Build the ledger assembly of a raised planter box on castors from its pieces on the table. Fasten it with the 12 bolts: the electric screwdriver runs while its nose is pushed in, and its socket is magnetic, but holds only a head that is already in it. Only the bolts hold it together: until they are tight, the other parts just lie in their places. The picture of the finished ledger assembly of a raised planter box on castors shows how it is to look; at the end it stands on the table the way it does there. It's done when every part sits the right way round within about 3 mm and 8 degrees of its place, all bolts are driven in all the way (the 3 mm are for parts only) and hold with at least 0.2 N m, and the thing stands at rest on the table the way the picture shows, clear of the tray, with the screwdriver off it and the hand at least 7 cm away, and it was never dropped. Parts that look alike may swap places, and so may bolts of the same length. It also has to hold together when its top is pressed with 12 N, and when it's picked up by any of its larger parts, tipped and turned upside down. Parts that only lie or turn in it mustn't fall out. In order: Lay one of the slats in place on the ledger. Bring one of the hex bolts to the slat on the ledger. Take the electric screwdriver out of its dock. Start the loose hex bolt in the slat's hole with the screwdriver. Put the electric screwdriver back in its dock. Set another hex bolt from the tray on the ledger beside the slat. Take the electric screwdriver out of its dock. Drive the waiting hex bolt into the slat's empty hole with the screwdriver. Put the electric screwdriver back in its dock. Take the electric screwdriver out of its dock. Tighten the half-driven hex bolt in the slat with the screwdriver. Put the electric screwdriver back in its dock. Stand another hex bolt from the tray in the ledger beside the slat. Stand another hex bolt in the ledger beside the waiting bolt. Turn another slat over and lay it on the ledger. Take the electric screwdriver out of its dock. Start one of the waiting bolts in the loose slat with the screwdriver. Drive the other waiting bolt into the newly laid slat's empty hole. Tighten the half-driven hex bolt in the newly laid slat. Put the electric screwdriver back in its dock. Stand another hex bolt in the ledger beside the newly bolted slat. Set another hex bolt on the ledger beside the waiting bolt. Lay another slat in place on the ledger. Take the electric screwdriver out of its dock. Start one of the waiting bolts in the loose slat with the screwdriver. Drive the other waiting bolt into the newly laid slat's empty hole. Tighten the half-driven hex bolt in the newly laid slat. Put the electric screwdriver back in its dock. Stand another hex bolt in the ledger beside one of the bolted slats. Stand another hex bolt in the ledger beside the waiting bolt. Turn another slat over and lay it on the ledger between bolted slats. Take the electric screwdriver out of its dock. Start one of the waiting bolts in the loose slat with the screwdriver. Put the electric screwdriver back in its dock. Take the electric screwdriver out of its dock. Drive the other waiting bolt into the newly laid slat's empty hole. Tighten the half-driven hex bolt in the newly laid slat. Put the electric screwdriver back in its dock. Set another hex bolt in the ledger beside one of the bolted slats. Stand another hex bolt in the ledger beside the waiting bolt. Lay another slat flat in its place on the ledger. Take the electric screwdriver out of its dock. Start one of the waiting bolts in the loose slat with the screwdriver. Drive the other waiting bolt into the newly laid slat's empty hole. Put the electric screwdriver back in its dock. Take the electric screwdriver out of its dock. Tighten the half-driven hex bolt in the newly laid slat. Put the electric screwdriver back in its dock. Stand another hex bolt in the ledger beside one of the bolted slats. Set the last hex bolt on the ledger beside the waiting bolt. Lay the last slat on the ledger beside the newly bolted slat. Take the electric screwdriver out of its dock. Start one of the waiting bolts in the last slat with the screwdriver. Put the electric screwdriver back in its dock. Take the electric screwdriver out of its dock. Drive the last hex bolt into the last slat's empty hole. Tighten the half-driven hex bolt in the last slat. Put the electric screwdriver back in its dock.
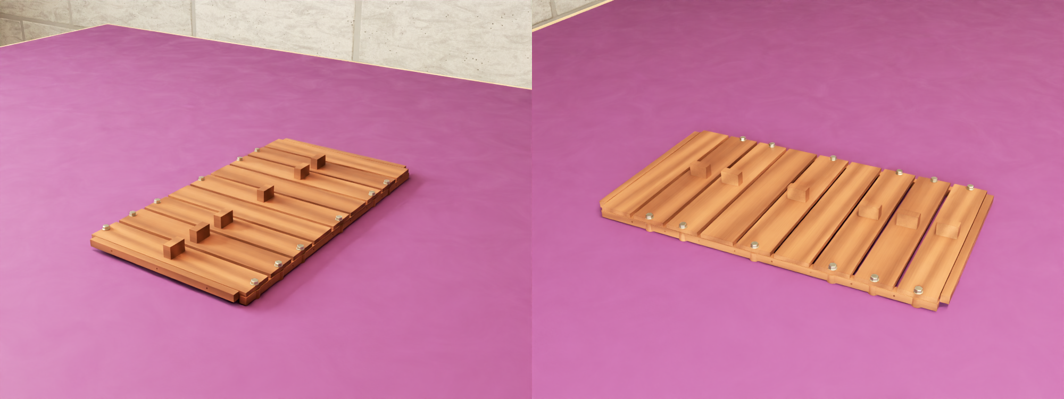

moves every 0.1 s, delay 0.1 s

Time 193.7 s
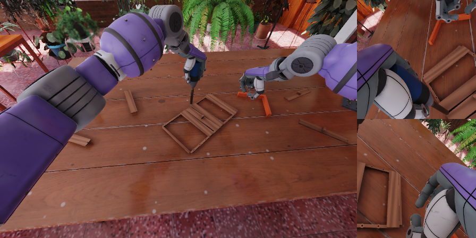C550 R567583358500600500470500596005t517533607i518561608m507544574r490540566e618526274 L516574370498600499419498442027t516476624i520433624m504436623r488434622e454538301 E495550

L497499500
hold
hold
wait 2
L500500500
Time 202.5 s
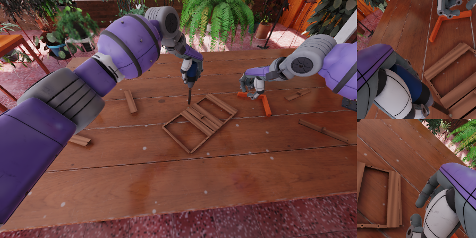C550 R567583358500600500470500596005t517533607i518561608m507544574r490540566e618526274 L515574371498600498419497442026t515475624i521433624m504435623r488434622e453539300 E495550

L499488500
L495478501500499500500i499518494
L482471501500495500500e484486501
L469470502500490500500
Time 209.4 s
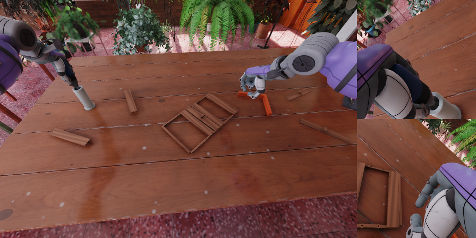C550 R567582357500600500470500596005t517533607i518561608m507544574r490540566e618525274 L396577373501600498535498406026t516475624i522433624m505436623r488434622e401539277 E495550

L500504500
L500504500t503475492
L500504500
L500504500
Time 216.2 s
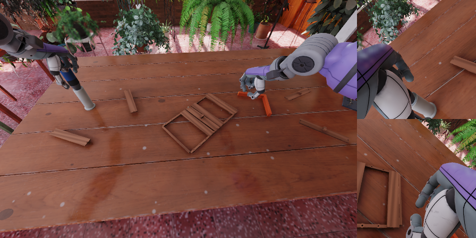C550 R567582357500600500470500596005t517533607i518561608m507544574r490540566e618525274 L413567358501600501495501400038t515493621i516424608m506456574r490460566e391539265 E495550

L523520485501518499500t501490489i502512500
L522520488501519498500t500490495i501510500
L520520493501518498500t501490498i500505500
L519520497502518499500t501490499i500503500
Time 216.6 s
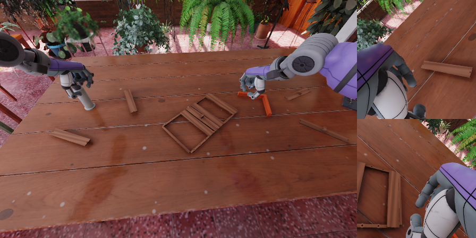C550 R567582357500600500470500596005t517533607i518561608m507544574r490540566e618525274 L422575352502600502468503405017t516479607i518437608m506456574r490460566e389543260 E495550

L519520501502519499500t501493500
L518520506502519499500t500495500i500501499
L518521509501518499500t500497498i501508496m500500499r500500498e512508515
L517520512501518499500t501490494i503515492m500500497r500500497
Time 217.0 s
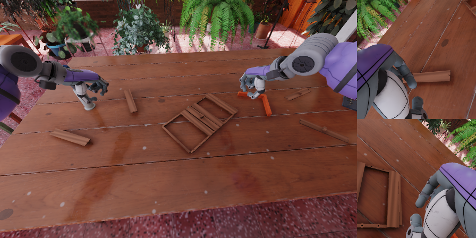C550 R567582357500600500471500596005t517533607i518561608m507544574r490540566e618525274 L430583353504600504446506416008t517470607i518438608m506456574r490460566e392548262 E495550

L516519514502518500500t502486492i503516491m500500497r500500497
L515518514502518500500t500504502i499494503m500500502r500500501
L514517514502517500500t500505504i498489506m500500502
L511514511501513500500m500500503
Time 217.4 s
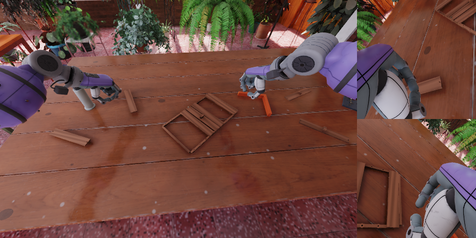C550 R567582357500600500471500596005t517533607i518561608m507544574r490540566e618525274 L437591358506600505425508434000t518462602i520449602m506456572r490460564e400552271 E495550

L509511508501510500500i499496502r500500501
L506506504501506500500
hold
hold
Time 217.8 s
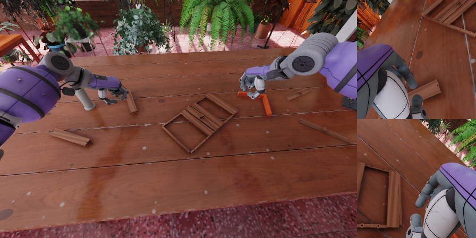C550 R567582357500600500470500596005t517533607i518561608m507544574r490540566e618525274 L441596362507600505416509447005t518467606i518439608m506456575r490460566e406553277 E495550

hold
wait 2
B501498498
B502495497
B503493495
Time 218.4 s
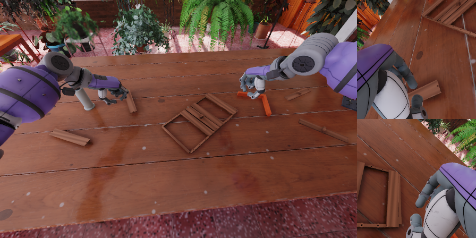C550 R567582357500600500471500596005t517533607i518561608m507544574r490540566e618525274 L441596362507600505416509447005t518467606i518439608m506456575r490460566e406553277 E495550

B503491493
B504488491
B505486490
B506484488
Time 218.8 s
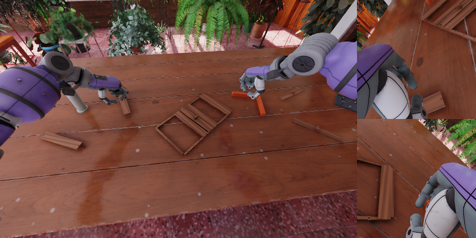C550 R567582357500600500471500596005t517533607i518561608m507544574r490540566e618525274 L441596362507600505416509447005t518467606i518439608m506456575r490460566e406553276 E495550

L500500501 B507482487
B508480485
B508478484
B509475482
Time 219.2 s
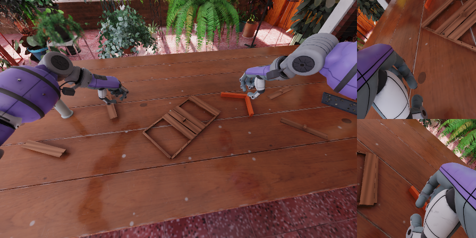C550 R567582357500600500471500596005t517533607i518561608m507544574r490540566e617525274 L441596362507600505416509447005t518467606i518439608m506456575r490460566e405553276 E495550

B510473481
B510471479
B510470478
B511469477
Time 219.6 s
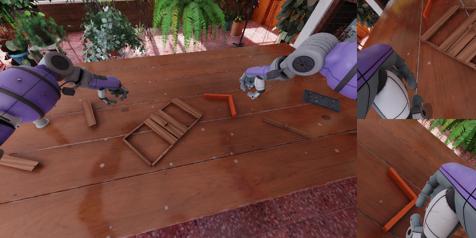C550 R567582357500600500471500596005t517533607i518561608m507544574r490540566e618525274 L441596362507600505416509447005t518467606i518439608m506456575r490460566e407553277 E495550

B512468476
B513465475
B513465475
B513464473
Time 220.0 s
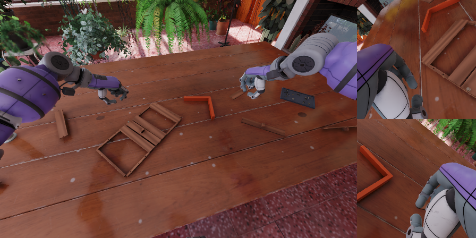C550 R567582357500600500471500596005t517533607i518561608m507544574r490540566e618525274 L441596362507600505416509447005t518467606i518439608m506456575r490460566e407553277 E495550

B513463472
B514461472
B514460472
B514459471
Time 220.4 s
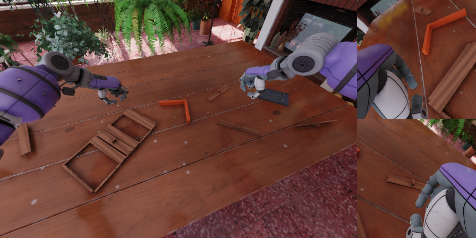C550 R567582357500600500471500596005t517533607i518561608m507544574r490540566e616525274 L441596362507600505416509447005t518467606i518439608m506456575r490460566e404553275 E495550

B514459470
B515459469
B515459469
B515459470
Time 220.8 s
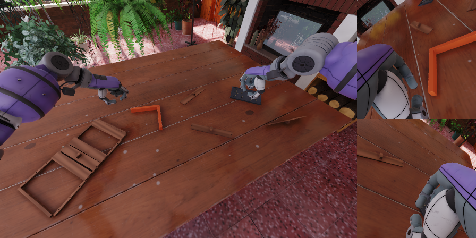C550 R567582357500600500471500596005t517533607i518561608m507544574r490540566e615525274 L441596362507600505416509447005t518467606i518439608m506456575r490460566e403553275 E495550

B514459471
B514459471
B514460470
B514460470
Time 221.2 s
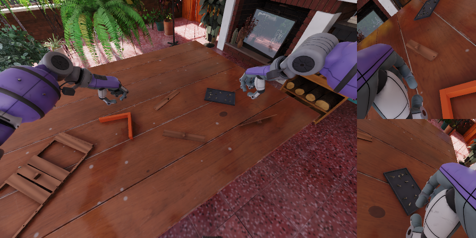C550 R567582357500600500470500596005t517533607i518561608m507544574r490540566e615525274 L441596362507600505416509447005t518467606i518439608m506456575r490460566e404553275 E495550

B514460471
B514461472
B514462473
B514463473
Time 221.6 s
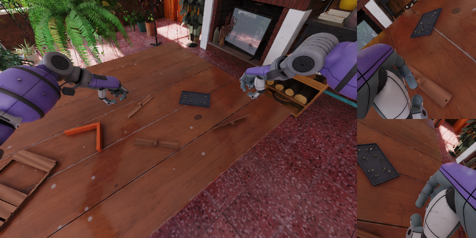C550 R567582357500600500470500596005t517533607i518561608m507544574r490540566e615525274 L441596362507600505416509447005t518467606i518439608m506456575r490460566e404553275 E495550

B513464473
B512465474
B511467476
B511469477
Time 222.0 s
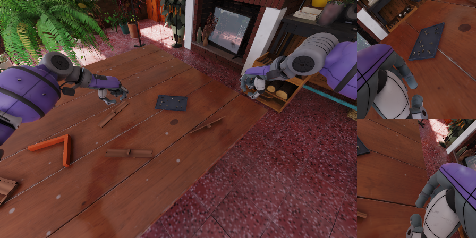C550 R567582357500600500470500596005t517533607i518561608m507544574r490540566e616525274 L441596362507600505416509447005t518467606i518439608m506456575r490460566e404553275 E495550

B511470478
B511471479
B510473481
B509475482
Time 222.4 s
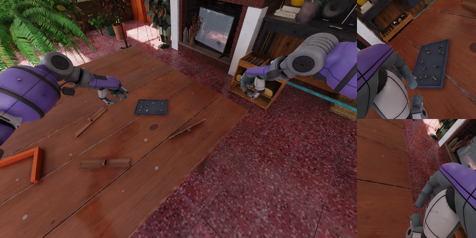C550 R567582357500600500470500596005t517533607i518561608m507544574r490540566e616525274 L441596362507600505416509447005t518467606i518439608m506456575r490460566e404553275 E495550

B508477483
B508479485
B507481486
B506484488
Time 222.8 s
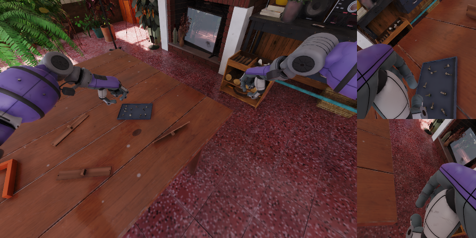C550 R567582357500600500470500596005t517533607i518561608m507544574r490540566e617525274 L441596362507600505416509447005t518467606i518439608m506456575r490460566e405553276 E495550

B505486489
B505488491
L500500500 B504491493
B503493495
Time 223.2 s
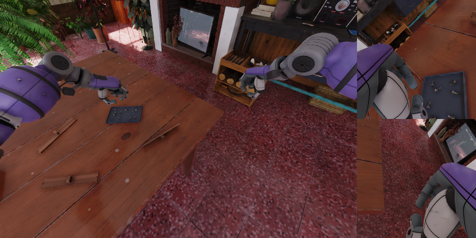C550 R567582357500600500470500596005t517533607i518561608m507544574r490540566e617525274 L441596362507600505416509447005t518467606i518439608m506456575r490460566e406553276 E495550

B501495497
hold
hold
hold
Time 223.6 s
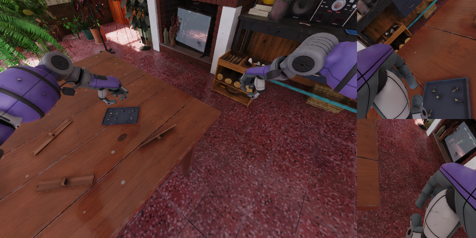C550 R567582357500600500470500596005t517533607i518561608m507544574r490540566e618525274 L441596362507600505416509447005t518467606i518439608m506456575r490460566e406553277 E495550

hold
hold
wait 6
L500499500
L500495500
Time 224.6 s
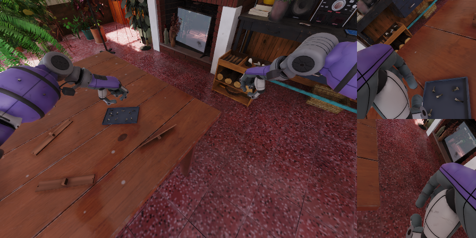C550 R567582357500600500470500596005t517533607i518561608m507544574r490540566e618525274 L441596362507600505416509447005t518467606i518439608m506456575r490460566e406553277 E495550

L501494501
L505506503
L508521504
L508529504
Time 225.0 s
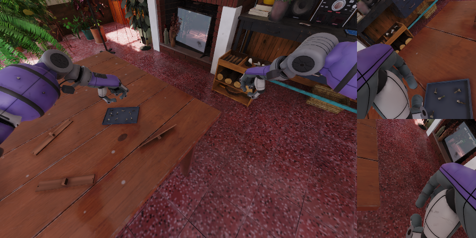C550 R567582357500600500470500596005t517533607i518561608m507544574r490540566e618525274 L442596363507600505416509447005t518467606i518439608m506456575r490460566e407553278 E495550

L508529504
L506523503
L505517502500501500500
L503508501
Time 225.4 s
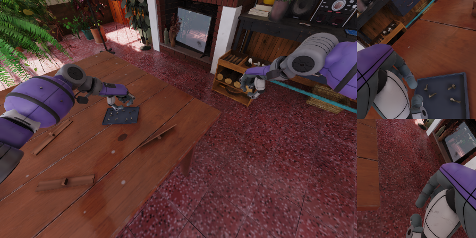C550 R567582357500600500471500596005t517533607i518561608m507544574r490540566e618525274 L445606364507600505416509447005t518467606i518439608m506456575r490460566e412557279 E495550

hold
L500500500
hold
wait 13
L501502500500501500500
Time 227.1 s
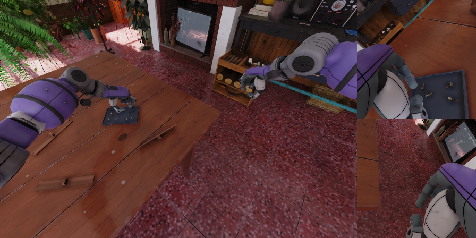C550 R567582357500600500470500596005t517533607i518561608m507544574r490540566e618525274 L446609364507600505415509447005t518467606i518439608m506456575r490460566e413558280 E495550

L502504499500503500500
L503504498500505500500
L503504498500505500500
L503504498500505500500
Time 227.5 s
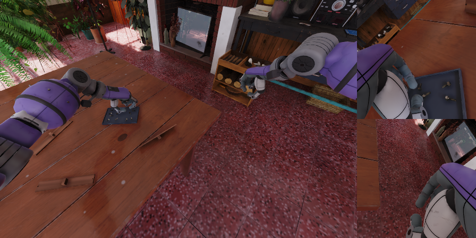C550 R567582357500600500470500596005t517533607i518561608m507544574r490540566e618525274 L446611364508600504413509452005t518467606i518439608m506456575r490460566e414558280 E495550

L502504498500505500500
L502504499500505500500
L503504499500504500500
L503504499500503500500
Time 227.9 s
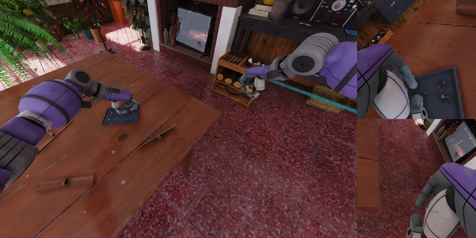C550 R567582357500600500471500596005t517533607i518561608m507544574r490540566e618525274 L448613363508600504410509458005t518467606i518439608m506456575r490460566e416558282 E495550

L501505499500502500500
L501505499
L501505500500501500500
L500506500
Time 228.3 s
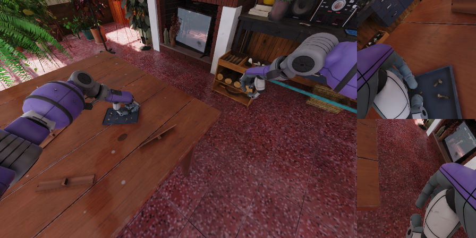C550 R567582357500600500470500596005t517533607i518561608m507544574r490540566e618525274 L448615363508600504409509461005t518467606i518439608m506456575r490460566e418559282 E495550

L500506500
L500500500
hold
Lt500500502
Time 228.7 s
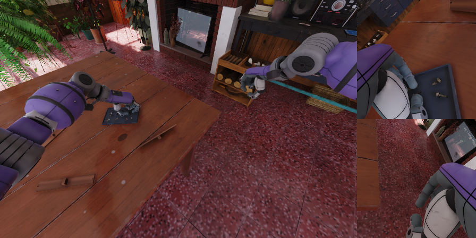C550 R567582357500600500470500596005t517533607i518561608m507544574r490540566e618525274 L448615363508600504408509461005t518467606i518439608m506456575r490460566e419559283 E495550

Lt500500501
hold
Lt499500500
hold
L500502500i500501500
L500503500500500501500t500497499i500503499m500500498r500500499
L500504500t500496499i500504498m500500497r500500497
Lt501496499i501504498m500500497
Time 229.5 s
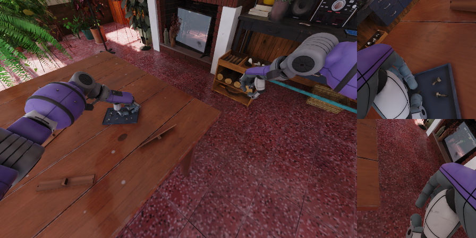C550 R567582357500600500470500596005t517533607i518561608m507544574r490540566e618525274 L448616363507600504408508461002t517465605i518441607m506456573r490460565e419559283 E495550

Lm500500497r500500497
Li500502499m500500497r500500497
Lt500499501i500502500m500500497
L500500500m500500497r500500497
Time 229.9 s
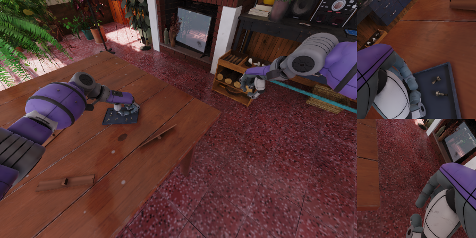C550 R567582357500600500470500596005t517533607i518561608m507544574r490540566e618525274 L448616363507600504408508461000t518462604i519444606m507456569r490460561e419559283 E495550

Lt500499500i500502500m500500497r500499497
Lt500498500i500502500m500500497
Lt500498500m500500497r500499498
Lt500498500i500502500m500500497r500499498
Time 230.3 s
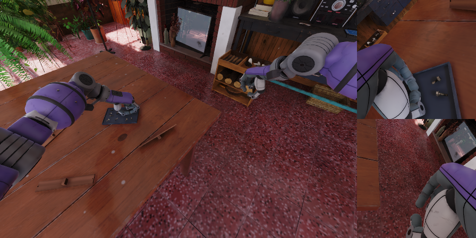C550 R567582357500600500470500596005t517533607i518561608m507544574r490540566e618525274 L448616363507600504408508461000t518460604i519446606m507456566r490459558e419559283 E495550

L500498500m500499498
L501499500r500499499
L501503500t500497499i500503499r500499499
hold
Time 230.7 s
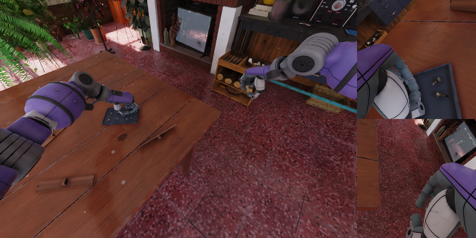C550 R567582357500600500470500596005t517533607i518561608m507544574r490540566e618525274 L448616363507600504408508461000t518460605i519446607m507456563r490458556e419559283 E495550

hold
L500502500
hold
L500501500
L500500500
L500499500
hold
L500498500t501496499
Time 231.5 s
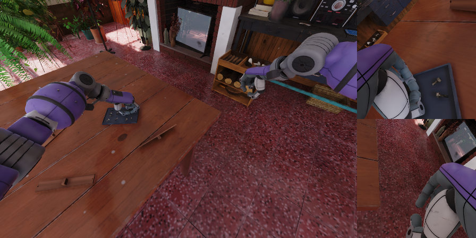C550 R567582357500600500470500596005t517533607i518561608m507544574r490540566e618525274 L448616363507600504408508461000t518460605i519447607m507455563r490457556e419559283 E495550

L499497501i501503498
L499496501
L500495500i501504498
L500494500t500497498
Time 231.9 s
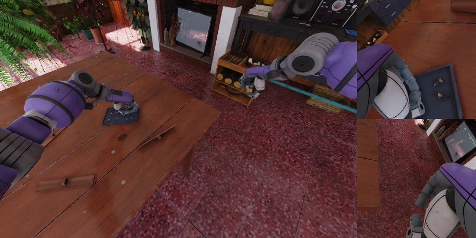C550 R567582357500600500470500596005t517533607i518561608m507544574r490540566e618525274 L448615363507600504408508461000t518459605i519446607m507455563r490457556e419559283 E495550

L500492499
L501491499
L500492500
L500496500500500499500
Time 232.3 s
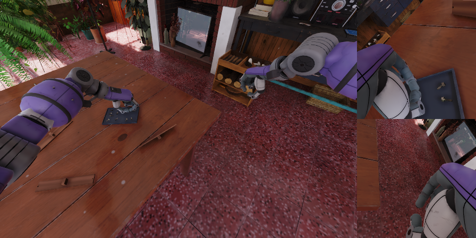C550 R567582357500600500470500596005t517533607i518561608m507544574r490540566e618525274 L448611363507600504408508461000t518460606i519447607m507455563r490457556e417558282 E495550

L500499500
hold
hold
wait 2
L502495500
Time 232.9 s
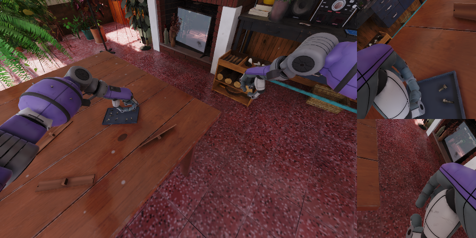C550 R567582357500600500470500596005t517533607i518561608m507544574r490540566e618525274 L448610363508600504408509461000t518460606i519447607m507455563r490457556e417558282 E495550

L506487500
L517485502500498501500
L532489503500495501500
L543491504500494500500
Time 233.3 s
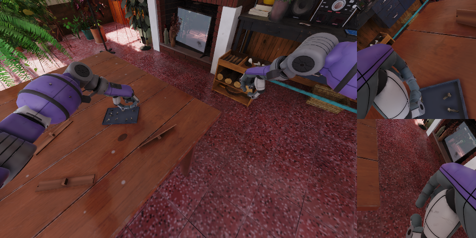C550 R567582357500600500470500596005t517533607i518561608m507544574r490540566e618525274 L452606363507600504409508460000t518460605i519447607m507455563r490457556e416557282 E495550

L546492504500494500500
L546493503500494500500e513499508
L548493503500494500500
L548494503500494500500
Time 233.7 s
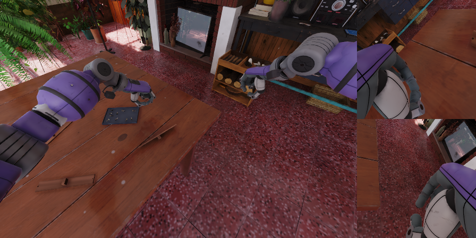C550 R567582357500600500470500596005t517533607i518561608m507544574r490540566e618525274 L468603365507600504412508453000t518460605i519447607m507455563r490457556e421558285 E495550

L548495503500494500500
L546495503500494500500
L547495503500494500500
L547495503500494500500
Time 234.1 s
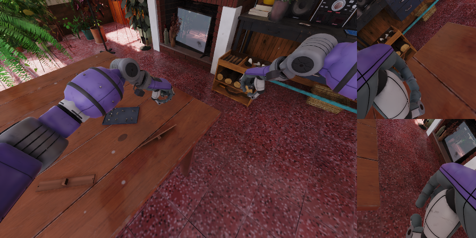C550 R567582357500600500470500596005t517533607i518561608m507544574r490540566e618526274 L488601366506600504417507445000t518460605i519447607m507455563r490457556e430558289 E495550

L547494503500494501500
L547493504500494501500
L545494504500494500500e532491510
L535495503500495500500
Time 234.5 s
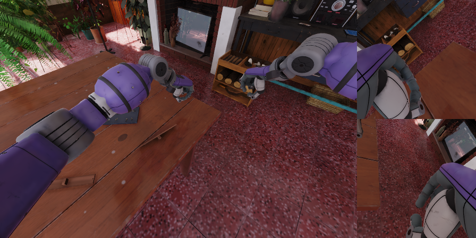C550 R567582357500600500471500596005t517533607i518561608m507544574r490540566e618525274 L511598368505600504423506437000t518460605i519447607m507455563r490457556e444557294 E495550

L527496502500496500500
L516497501
hold
L500500501501500500500
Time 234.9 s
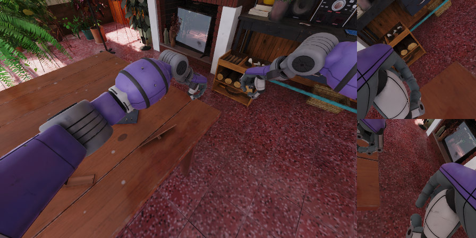C550 R567582357500600500471500596005t517533607i518561608m507544574r490540566e618525274 L523596369504600504426506433000t518460605i519447607m507455563r490457556e454553296 E495550

hold
L500500500
hold
B499502501
B498504503
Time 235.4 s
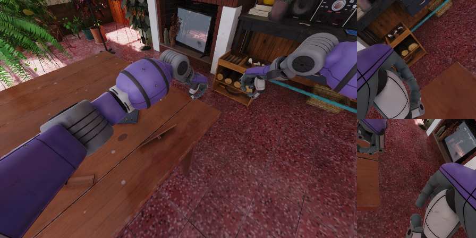C550 R567582357500600500470500596005t517533607i518561608m507544574r490540566e618525274 L524596369504600505426507433000t518460605i519447607m507455563r490457556e454553296 E495550

B498506505
B497509507
B496512508
B494514510
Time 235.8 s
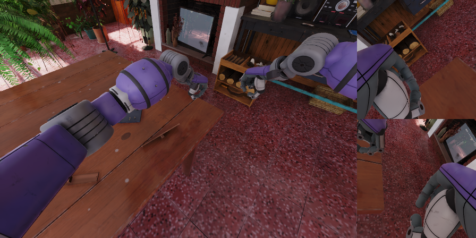C550 R567582357500600500470500596005t517533607i518561608m507544574r490540566e618525274 L523596369504600505426506433000t518460605i519447607m507455563r490457556e453553296 E495550

B493516511
B493518513
B492519515
B491522517
